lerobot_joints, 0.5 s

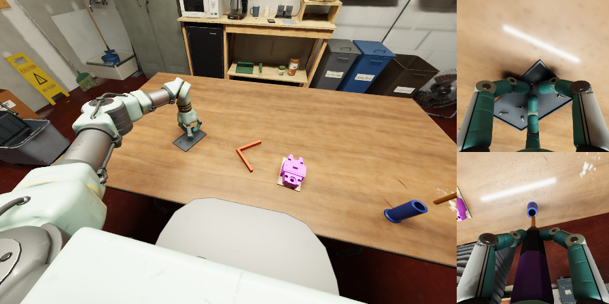R joints 138 79 -118 99 -130 137 -78, 379 -510 265, 0 0 -100, -70 -72 0, 26, tips 0 -20 144, 18 11 144, -19 12 144. L joints 80 35 -91 58 -122 95 -45, 617 325 3, 0 0 -100, 78 -63 0, 15, tips 0 16 133, 13 -7 132, -13 -8 132. Torso joints 286. Base. Camera 100 15 556, 61 14 -78, 22 -98 0
{"right_j1.pos": 137.7, "right_j2.pos": 78.6, "right_j3.pos": -117.7, "right_j4.pos": 98.7, "right_j5.pos": -130.4, "right_j6.pos": 137.2, "right_j7.pos": -78.1, "right_grip.pos": 18, "right_thumb_x.pos": 0.0, "right_thumb_y.pos": -20.3, "right_thumb_z.pos": 143.9, "right_index_x.pos": 17.5, "right_index_y.pos": 11.0, "right_index_z.pos": 144.1, "right_middle_x.pos": -19.1, "right_middle_y.pos": 11.5, "right_middle_z.pos": 144.2, "left_j1.pos": 79.8, "left_j2.pos": 35.4, "left_j3.pos": -91.2, "left_j4.pos": 57.6, "left_j5.pos": -121.7, "left_j6.pos": 94.9, "left_j7.pos": -44.9, "left_grip.pos": 11, "left_thumb_x.pos": 0.0, "left_thumb_y.pos": 15.8, "left_thumb_z.pos": 132.5, "left_index_x.pos": 13.3, "left_index_y.pos": -7.5, "left_index_z.pos": 132.1, "left_middle_x.pos": -13.5, "left_middle_y.pos": -7.6, "left_middle_z.pos": 132.2, "t1.pos": 286.3, "forward.pos": 0.0, "left.pos": 0.0, "turn_left.pos": 0.0}

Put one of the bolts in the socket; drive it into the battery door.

{"right_j1.pos": 137.8, "right_j2.pos": 78.5, "right_j3.pos": -117.7, "right_j4.pos": 98.6, "right_j5.pos": -130.4, "right_j6.pos": 137.4, "right_j7.pos": -78.2, "right_grip.pos": 8, "right_thumb_x.pos": -1.0, "right_thumb_y.pos": -3.3, "right_thumb_z.pos": 134.9, "right_index_x.pos": -13.4, "right_index_y.pos": -0.1, "right_index_z.pos": 123.1, "right_middle_x.pos": 14.9, "right_middle_y.pos": -4.5, "right_middle_z.pos": 119.2, "left_j1.pos": 79.3, "left_j2.pos": 35.2, "left_j3.pos": -91.1, "left_j4.pos": 56.8, "left_j5.pos": -121.5, "left_j6.pos": 94.4, "left_j7.pos": -45.3, "left_grip.pos": 11, "left_thumb_x.pos": 0.0, "left_thumb_y.pos": 15.8, "left_thumb_z.pos": 132.3, "left_index_x.pos": 15.2, "left_index_y.pos": -8.8, "left_index_z.pos": 133.1, "left_middle_x.pos": -13.5, "left_middle_y.pos": -8.4, "left_middle_z.pos": 132.1, "t1.pos": 286.3, "forward.pos": 0.0, "left.pos": -0.1, "turn_left.pos": 0.0}
